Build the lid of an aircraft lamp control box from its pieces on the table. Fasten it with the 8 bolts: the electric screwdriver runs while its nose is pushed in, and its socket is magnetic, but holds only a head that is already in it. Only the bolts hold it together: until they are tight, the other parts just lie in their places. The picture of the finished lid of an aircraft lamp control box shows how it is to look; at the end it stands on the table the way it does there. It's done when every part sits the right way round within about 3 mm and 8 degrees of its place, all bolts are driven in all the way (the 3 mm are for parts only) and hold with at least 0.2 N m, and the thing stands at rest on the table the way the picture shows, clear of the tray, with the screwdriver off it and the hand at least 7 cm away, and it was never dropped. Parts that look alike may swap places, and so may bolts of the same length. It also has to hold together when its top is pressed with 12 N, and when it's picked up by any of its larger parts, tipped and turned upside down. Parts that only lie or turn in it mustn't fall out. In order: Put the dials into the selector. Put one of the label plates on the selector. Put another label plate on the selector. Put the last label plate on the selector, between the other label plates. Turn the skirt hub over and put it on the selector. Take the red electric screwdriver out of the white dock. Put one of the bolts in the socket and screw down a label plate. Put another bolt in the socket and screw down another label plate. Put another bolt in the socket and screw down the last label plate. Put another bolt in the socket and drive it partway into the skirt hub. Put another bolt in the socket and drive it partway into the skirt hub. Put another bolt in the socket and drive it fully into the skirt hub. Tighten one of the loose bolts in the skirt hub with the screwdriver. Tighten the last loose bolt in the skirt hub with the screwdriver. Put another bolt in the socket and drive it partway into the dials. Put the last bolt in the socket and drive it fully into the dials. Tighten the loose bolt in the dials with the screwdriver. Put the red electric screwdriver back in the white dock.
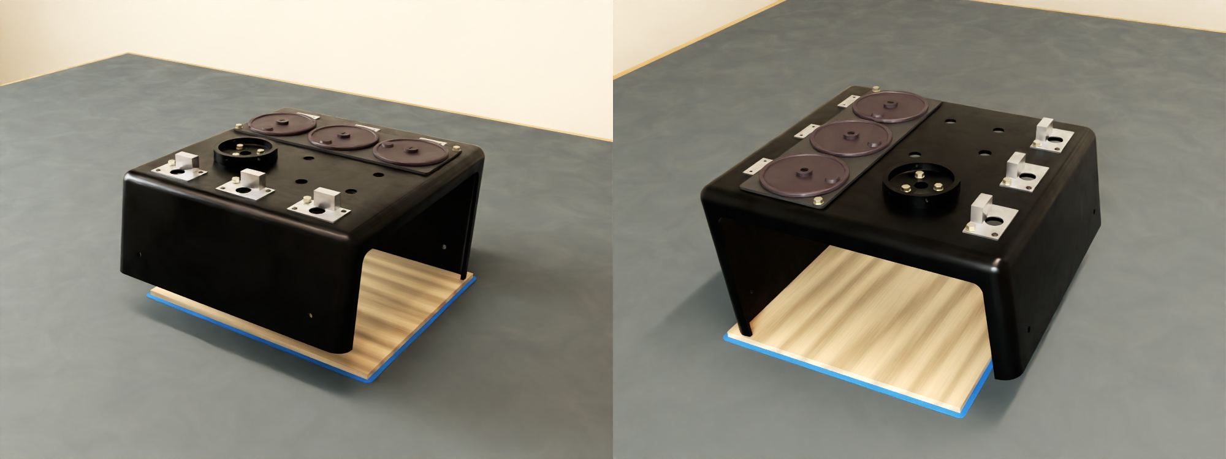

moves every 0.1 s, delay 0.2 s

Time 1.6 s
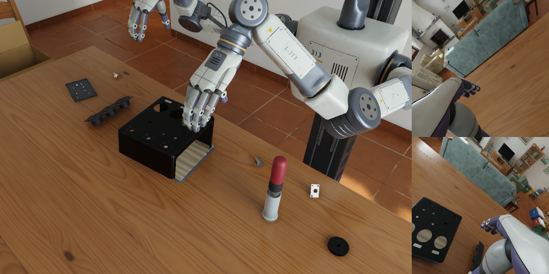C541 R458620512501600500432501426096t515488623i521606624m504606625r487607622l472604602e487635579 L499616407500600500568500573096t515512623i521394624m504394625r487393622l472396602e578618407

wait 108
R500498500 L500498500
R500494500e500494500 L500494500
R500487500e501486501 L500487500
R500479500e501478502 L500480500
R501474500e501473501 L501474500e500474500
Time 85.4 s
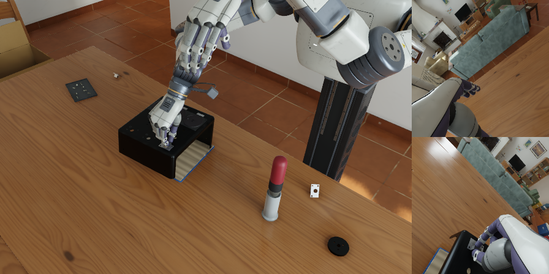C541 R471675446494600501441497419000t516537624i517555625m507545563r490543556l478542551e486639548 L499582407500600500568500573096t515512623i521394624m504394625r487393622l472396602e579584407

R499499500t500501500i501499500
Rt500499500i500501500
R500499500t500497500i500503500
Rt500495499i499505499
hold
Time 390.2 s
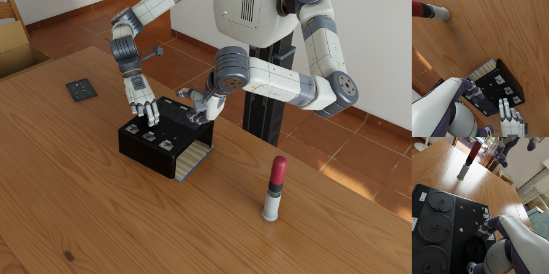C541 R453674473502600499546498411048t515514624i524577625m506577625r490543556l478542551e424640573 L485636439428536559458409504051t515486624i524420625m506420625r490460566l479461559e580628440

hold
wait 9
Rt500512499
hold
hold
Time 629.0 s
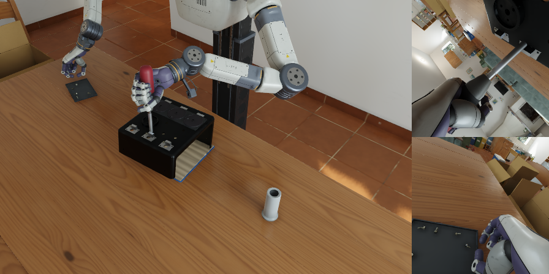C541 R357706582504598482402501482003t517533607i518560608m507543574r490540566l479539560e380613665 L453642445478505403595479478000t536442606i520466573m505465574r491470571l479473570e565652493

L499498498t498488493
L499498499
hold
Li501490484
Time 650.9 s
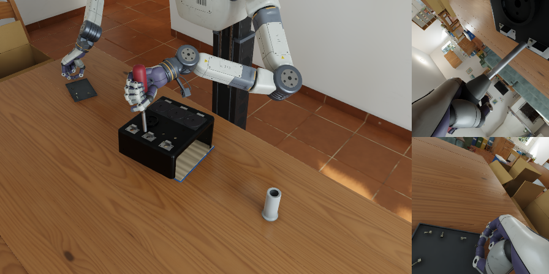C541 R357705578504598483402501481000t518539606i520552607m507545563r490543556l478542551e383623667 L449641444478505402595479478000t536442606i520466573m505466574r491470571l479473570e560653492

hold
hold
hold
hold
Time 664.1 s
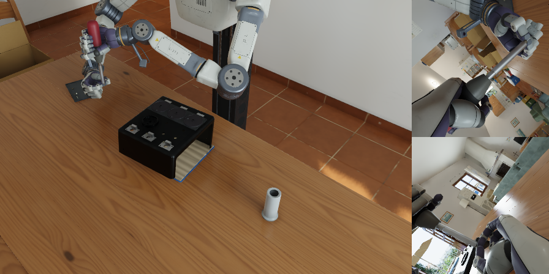C541 R410671515582482446445500416000t518539606i520551608m507545563r490543556l478542551e391654637 L396634506422506438560479423000t536441605i520466573m505466573r491471571l479473570e519652491

hold
L498500501i501490484r499488475
L498500500
L499500499
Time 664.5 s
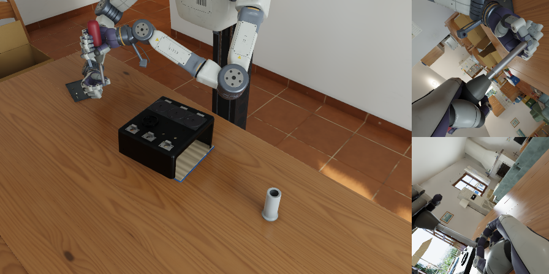C541 R410671515582482446445500416000t518539606i520551608m507545563r490543556l478542551e391654637 L396634507422506438560479423000t536441605i520466573m505466573r491471571l479473570e519652491

L500501498
L502501498
Lt498489494
L503501501
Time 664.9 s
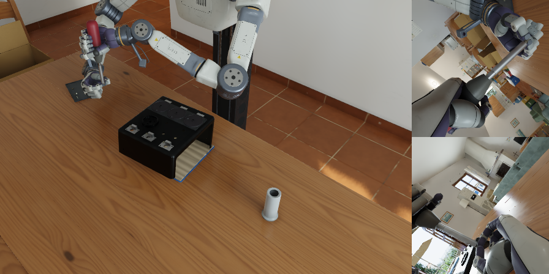C541 R410671515582482446445500416000t518539606i520551608m507545563r490543556l478542551e391654637 L396634506422506438560479423000t536441605i519466573m505466573r491471571l479473570e519651491

hold
Rt502504498 L500500502m501491477
L499500501
hold
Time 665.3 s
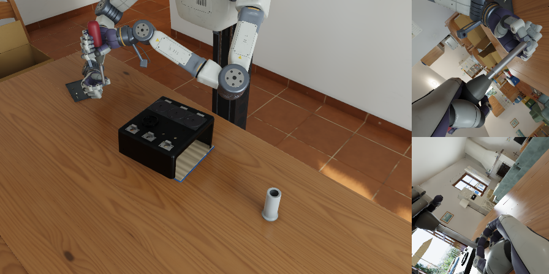C541 R410671515582482446445500416000t518539606i520551608m507545563r490543556l478542551e391654637 L397635506422506438560479423000t536441605i519466573m505466573r491471571l479473570e520652491

L499499500
Lt499489494
L500499500
hold
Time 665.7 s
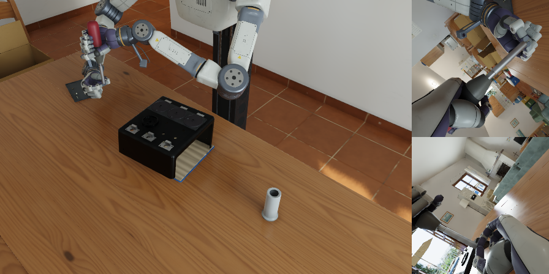C541 R410671515582482446445500416000t518539606i520551608m507545563r490543556l478542551e391654637 L396635507422506438560479423000t536441605i519466573m506466573r491471571l479473570e519652491

L500498500
L500496500
L500495500m500491477
L500494501
L500493502
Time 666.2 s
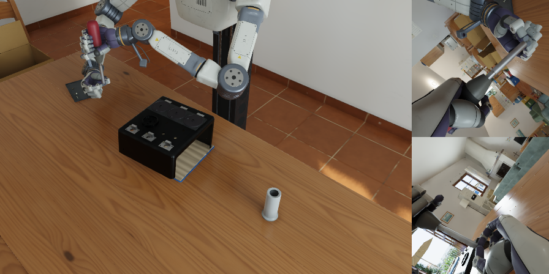C541 R410671515582482446445500416000t519539606i520551608m507545563r490543556l478542551e391653637 L396634507422506438560478423000t536441605i520466573m506466573r491471571l479473570e519651490

L500493504
L501494505
Rt500505497
R500500500t499504498l500500501
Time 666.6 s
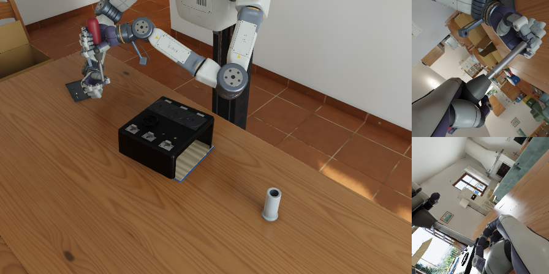C541 R410671515582482446445500416000t519540606i520550607m507545563r490543556l478542551e391653637 L396632507422505438560479423000t536441605i520466573m506466573r491471571l479473570e518651490

Ri500496498
Rt499505498 L500499500t498488494
Rl501500500
hold
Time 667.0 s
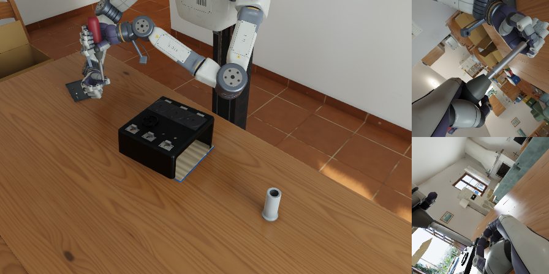C541 R410671515582482446445500416000t519540606i519550607m507545563r490543556l478542551e391654637 L396632508422505438560479423000t536441605i520466573m506466573r491471571l479473570e518651491

hold
Lt497488493r499488475
Rt500505497
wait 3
L500499500i501490485
hold
hold
Lt498488493
L500499500
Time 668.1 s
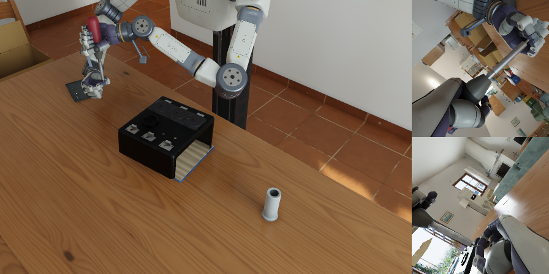C541 R410671515582482446445500416000t519540606i519550607m507545563r490543556l478542551e391654637 L396631508422505438560479423000t536441605i519466573m506466573r491471571l479473570e518651491

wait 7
Lm500491477
hold
hold
Li500490484
hold
hold
hold
hold
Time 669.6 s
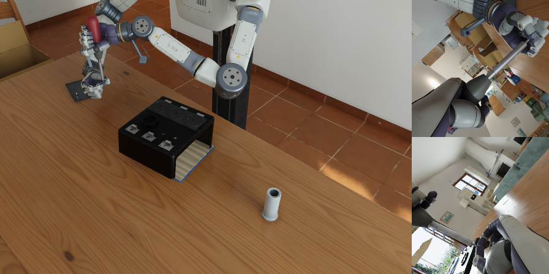C541 R410671515582482446445500416000t519540606i519550607m507545563r490543556l478542551e391654637 L396631508422505438560479423000t536441605i519466573m505466573r491471571l479473570e518651491

hold
Li501490484
hold
hold
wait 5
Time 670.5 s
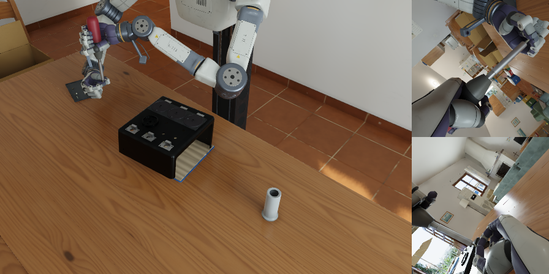C541 R410671515582482446445500416000t519540606i519550607m507545563r490543556l478542551e391654637 L396631508422505438560479423000t536441605i519466573m505466573r491471571l479473570e518651491

hold
Lt499489494
Li502490484
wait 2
R497500503t499503498i500499499m500500502r500499501l500500501 L503498498500499500500
R493501505499499501500t499498499i499505500m500499505r500499502l500500503 L506497495500498500500
R489503509498497505500t499494501i499509501m499500507r500497506l500499505 L514496489500495499500
R487504511496495509500i499509501m499499505r500498508 L522496484501493499500i501490484
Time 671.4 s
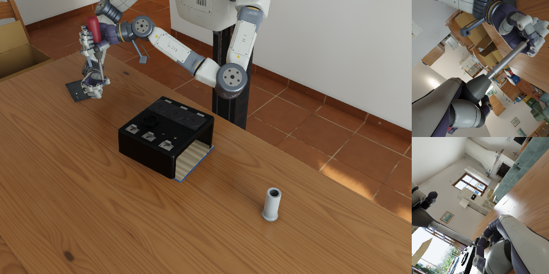C541 R410671515582482446445500416000t519540606i519550607m507545563r490543557l478542551e391653637 L396631508422505437560479423000t537441605i520466573m505466573r491471571l479473570e518651491

R486506512493493514500t500495501m500500502 L530498476501490499500
R488506511490490519500m500500502r500501503l500500502 L535500470501487500500
R491507510489488522500m500500502r500500502 L538502467500486499500
R492506509489487523500m500500502r500500501 L539503467500486499500t497488493
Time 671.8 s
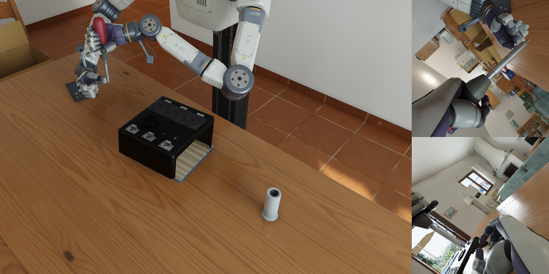C541 R405673520587489452451489414002t518535607i518559608m506544570r490540564l478541556e389651636 L405630501428505431567479429000t537441605i520466573m505466573r491471571l479473570e524652490

R493506509488487524500m500500502l500499501 L540502467500485500500
R493505508488487524500m500500502l501498502 L539503469501485500500
R494505509488486523500m500500502 L539502469501486499500
R494506509488486523500 L539502467501486499500
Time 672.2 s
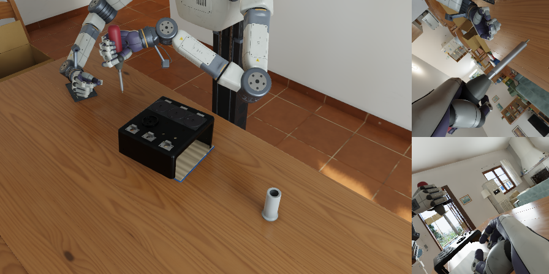C541 R401677524594512468474462411003t518534607i518560608m506544572r490540566l478540558e387648629 L421631487443505418580479444000t536441605i520466573m505466573r491471571l479473570e538654489

R494506509488485522500 L538502466500485500500
R494506509487484521500 L537503467500485500500t498489494i500490484
R495505509487483520500 L535504470501487499500
R495506510487483519500 L531506474501489499500e524500506
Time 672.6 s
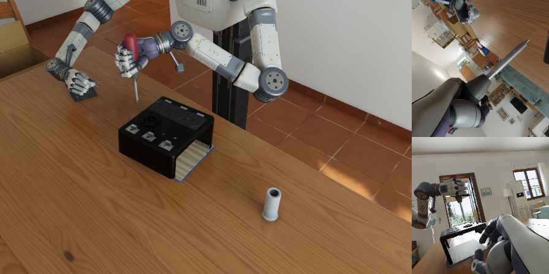C541 R398681528591538482507444417003t518534607i518560608m506544574r490540566l479539560e385644621 L438633473460505408589479460000t536441605i520466573m505466573r491471571l479473570e551654490

R495506510487482519500 L523508481501491500500
R495507510487482519500 L515510487501494500500i501490484
R495507510487481519500 L507509493
R495507510487481518500 L503507498500498499500
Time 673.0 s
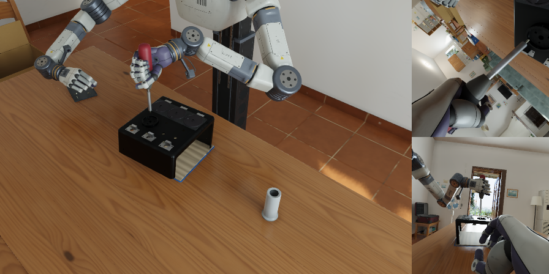C541 R396684533580560493542437435003t518534607i518560608m506544574r490540566l479539560e385640611 L451635462475506403594479475000t536441605i519466573m505466573r491471571l479473570e560654492

R496506511487481518500 L500504501
R496507511488480517500 L500503501501500500500
R496507511489478516500 L500501501
R496508510490477515500
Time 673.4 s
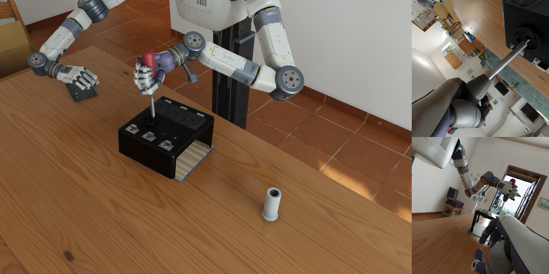C541 R393688537563578499571442462003t518534607i518560608m506544574r490540566l479539560e384636606 L453638460479505402595478478000t536441605i519466573m505466573r491471571l479473570e562655494

R496508511490476514500
R495507511491476514500
R495508512491476514500
R495508512491476514500
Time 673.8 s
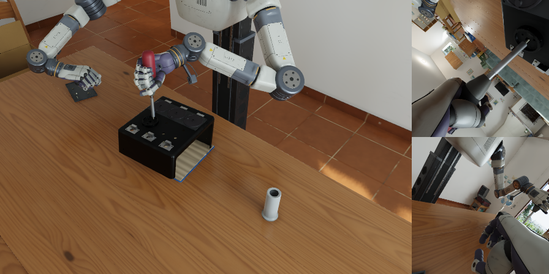C541 R390692542544590502590456496003t518534607i518560608m506544574r490540566l479539560e384632602 L453639460478505403595479477000t536441605i519466573m505466573r491471571l479473570e563655494

R495509512492476513500 Lr498488475
R495508511493475513500
R495509511495474512500
R495509512498474512500 Li502490484
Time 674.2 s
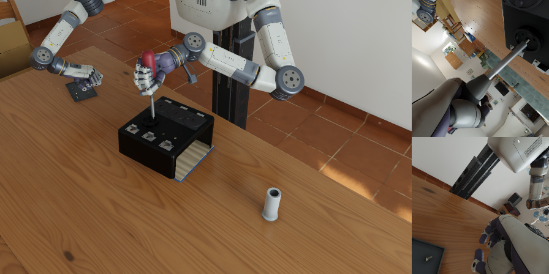C541 R387696546525597503592475532003t518534607i518560608m506544574r490540566l479539560e382628603 L453639460478505403595479477000t536441605i519466573m505466573r491471571l479473570e563655494

R495509512500474511500
R495509512502473511500
R495510512502473511500
R494510512502473511500 Lr499488475
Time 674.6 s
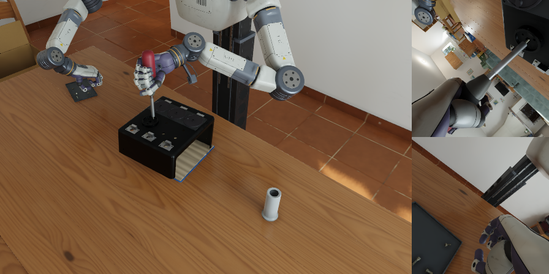C541 R384700551507600504576492564003t518534607i518560608m506544574r490540566l479539560e381625603 L453639460478505403595479477000t536441605i520466573m505466573r491471571l479473570e563655494

R495509512502476510500 Li501490484
R496508510502479508500
R497505507501485506500
R498503504501490504500
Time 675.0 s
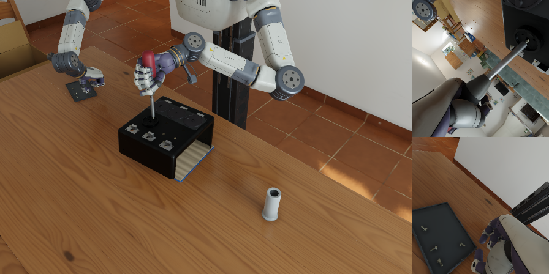C541 R381704556490599506548499588003t518534607i518560608m506544574r490540566l479539560e381624602 L453639460478505403595479477000t536441605i520466573m505466573r491471571l479473570e563655494

R499502503501495502500
hold
hold
hold
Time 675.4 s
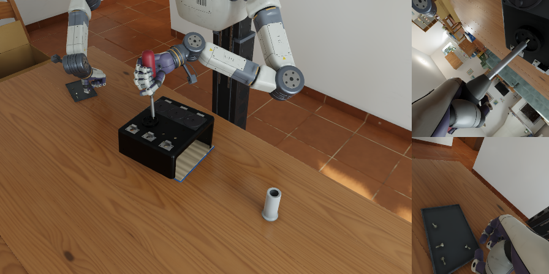C541 R380705558483598505533500594003t518534607i518560608m506544574r490540566l479539560e381623602 L453639460478505403595479477000t536441605i520466573m505466573r491471571l479473570e563655494

hold
hold
hold
hold
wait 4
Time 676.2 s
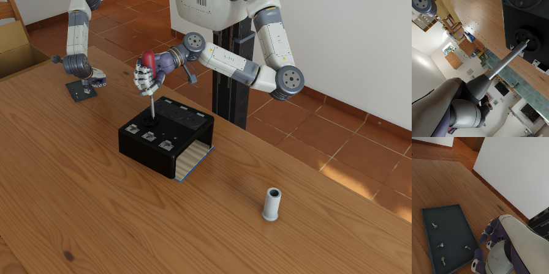C541 R380706558483598506533500594003t518534607i518560608m506544574r490540566l479539560e381623602 L453639460478505403595479477000t536441605i520466573m505466573r491471571l479473570e563655494

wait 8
Li500490484
hold
hold
Li501490484r499488475
Lm501491477
hold
hold
hold
hold
L501500498
L502501495
L502501495
L501501498
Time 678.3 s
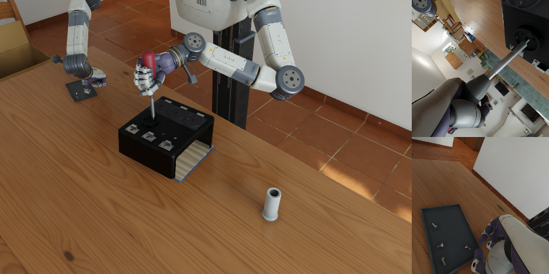C541 R380706558483598506533500594003t518534607i518560608m506544574r490540566l479539560e381623602 L453639460478505403595479477000t536441605i519466573m506466573r491471571l479473570e563655494

hold
Lm500491477
L500501500
L500502500
L501502500
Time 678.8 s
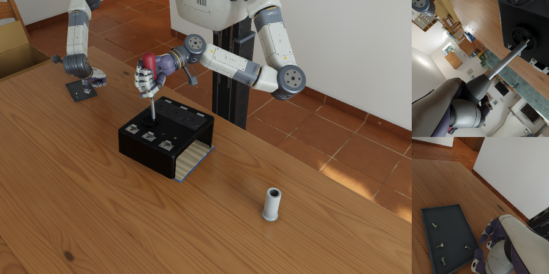C541 R380706558483598506533500594003t518534607i518560608m506544574r490540566l479539560e381623602 L454640459478505403595479477000t536441605i519466573m506466573r491471571l479473570e564655494

L501502501
Lt499489494
L500502501i502490484
L500502500
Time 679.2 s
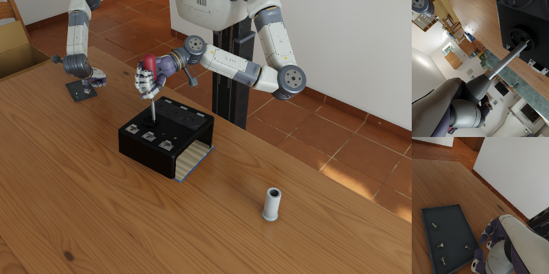C541 R380706558483598506533500594003t518534607i518560608m506544574r490540566l479539560e381623602 L454641458478505403595479477000t536441605i519466573m505466573r491471571l479473570e564655494

L500503500
L500503500i501490484
L500503501
L500499501
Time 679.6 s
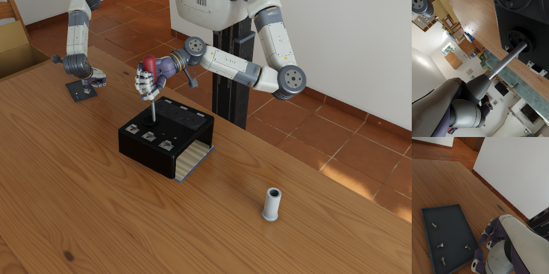C541 R380706558483598506533500594003t518534607i518560608m506544574r490540566l479539560e381623602 L454642458478505403595479477000t537441605i520466573m505466573r491471571l479473570e565655495

hold
hold
Lt498488494
hold
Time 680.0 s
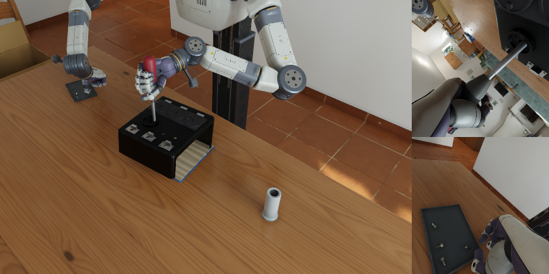C541 R380706558483598506533500594003t518534607i518560608m506544574r490540566l479539560e381623602 L454642459478506403595479477000t537441605i520466573m505466573r491471571l479473570e564655495

hold
Lt497488493
L500499500
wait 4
L499500501
hold
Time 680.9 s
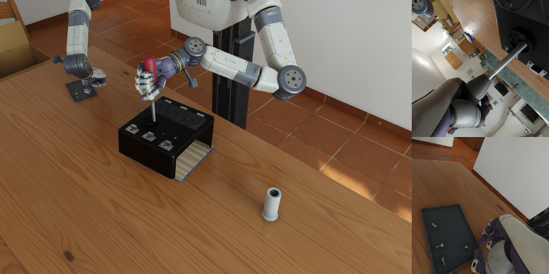C541 R380706558483598506533500594003t518534607i518560608m506544574r490540566l479539560e381623602 L454642458478505403595479477000t536441605i520466573m505466573r491471571l479473570e565655495

L499501500
hold
hold
L501500500i500490484
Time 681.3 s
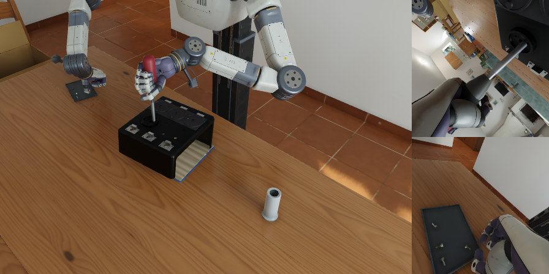C541 R380705558483598506533500594003t518534607i518560608m506544574r490540566l479539560e381623602 L454642459478506403595479477000t536441605i520466573m505466573r491471571l479473570e564655495

hold
L502500500
Li501490484
L501500501
L500500502t498488493
hold
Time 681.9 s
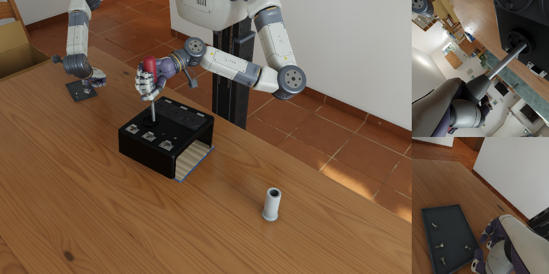C541 R380706558483598506533500594003t518534607i518560608m506544574r490540566l479539560e381623602 L454642458478506403595479477000t536441605i519466573m505466573r491471571l479473570e565655495

L499500501
L498500501
L498500500
L499499499501500500500
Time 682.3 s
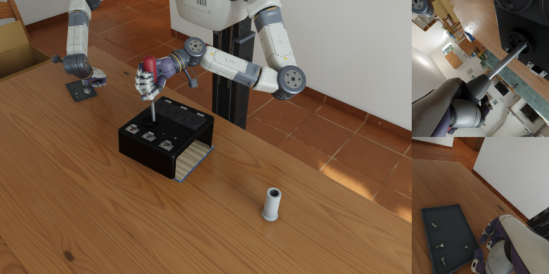C541 R380706558483598506533500594003t518534607i518560608m506544574r490540566l479539560e381623602 L454642459478505403595479478000t536441605i519466573m505466573r491471571l479473570e564656495

L500499498
L501499498
L502499499
L503499500
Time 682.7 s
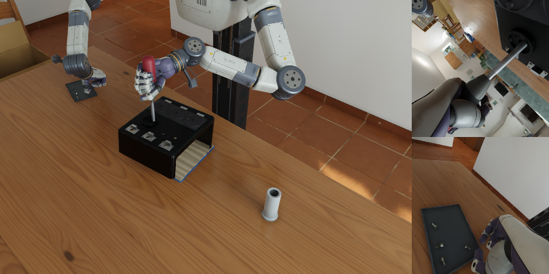C541 R380706558483598506533500594003t518534607i518560608m506544574r490540566l479539560e381623602 L453642458478506403595479477000t536441605i519466573m505466573r491472571l479473570e564655495

L503500501
L502500502i502490484
L500500503
L499500503
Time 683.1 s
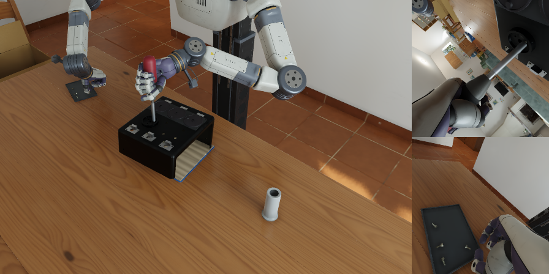C541 R380706558483598506533500594003t518534607i518560608m506544574r490540566l479539560e381623602 L454642458478506403595480477000t536441605i519466573m505466573r491472571l479473570e565655495

L498500502
L497500501
L497500500
L498500499
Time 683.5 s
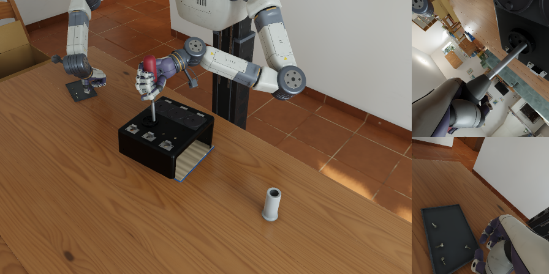C541 R380706558483598506533500594003t518534607i518560608m506544574r490540566l479539560e381623602 L454642459478505403595479478000t536441605i520466573m505466573r491472570l479473570e564656495

L499500498i501490484
L501500497
L503499497
L504499499
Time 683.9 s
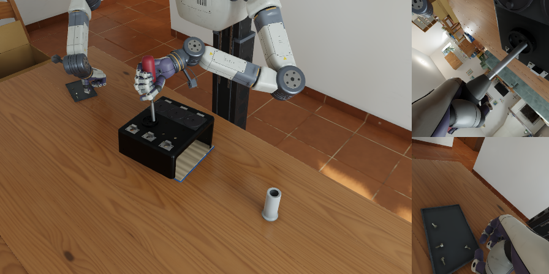C541 R380706558483598506533500594003t518534607i518560608m506544574r490540566l479539560e381623602 L453642458478506403595479477000t536441605i520466573m505466573r491472570l479473570e564655495

L503499501
L502500502
hold
hold
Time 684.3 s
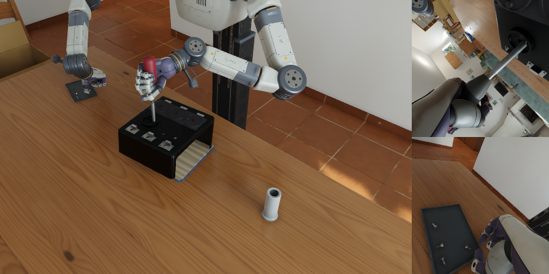C541 R380706558483598506533500594003t518534607i518560608m506544574r490540566l479539560e381623602 L454642458478506403595480477000t536441605i520466573m505466573r491472570l479473570e565655495

L501500500
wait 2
Lr498487475
Le499506505
hold
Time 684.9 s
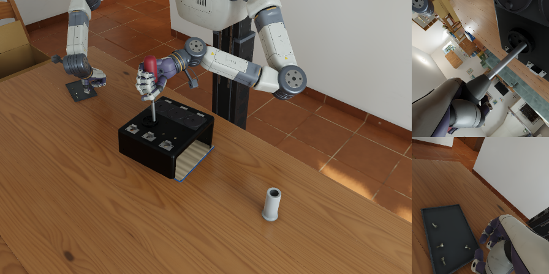C541 R380706558483598506533500594003t518534607i518560608m506544574r490540566l479539560e381623602 L454642458478506403595480478000t536440605i519466573m505466573r491472570l479473570e565656495

hold
hold
hold
Lr498487476
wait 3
L500499500
L499499500
L498500500r499487476
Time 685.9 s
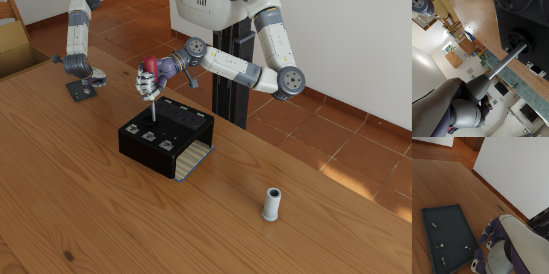C541 R380706558483598506533500594003t518534607i518560608m506544574r490540566l479539560e381623602 L454642458478506403595480478000t536440605i519466573m505466573r491472570l479473570e565657497

L499502500
L499503500
L500505500
L500505500
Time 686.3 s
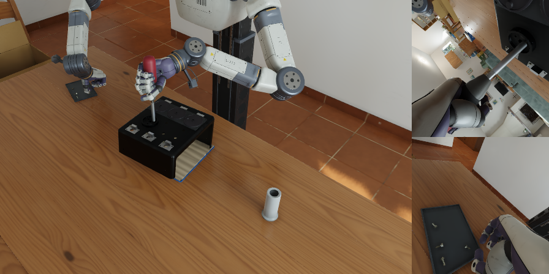C541 R380706558483598506533500594003t518534607i518560608m506544574r490540566l479539560e381623602 L454642458478506403595480478000t536441605i519466573m505466573r491472570l479473570e564658497

L500505500
Lt499489493
hold
hold
